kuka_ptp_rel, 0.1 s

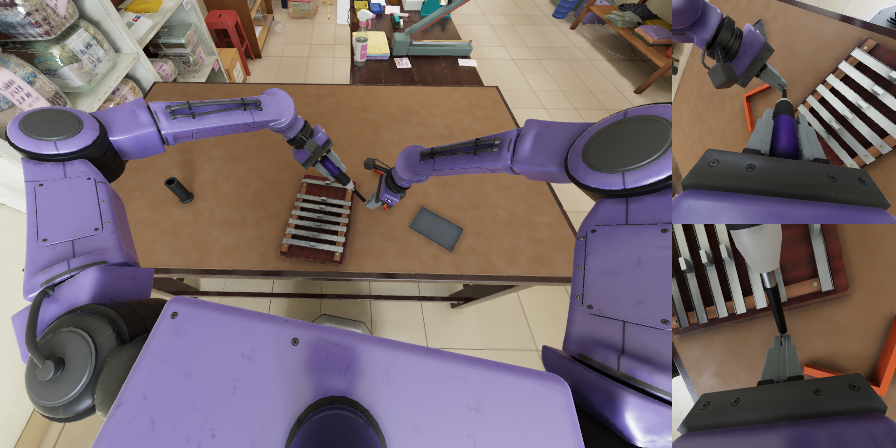R joints 116 7 31 88 -9 -34 125, 529 -23 59, 2 38 -93, 100 -5 0, 2. L joints 105 45 64 93 -27 -60 73, 538 93 173, -1 -63 -78, -51 67 -54, 31. Torso joints 722. Base. Camera 115 12 659, 47 9 -88, 19 -98 0

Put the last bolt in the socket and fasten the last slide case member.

R: PTP_REL {A1 -0.15, A2 -0.04, A3 0.05, A4 -0.37, A5 0.10, A6 -0.26, A7 -0.02}
R: GRIP(0.0)
L: GRIP(20.9)
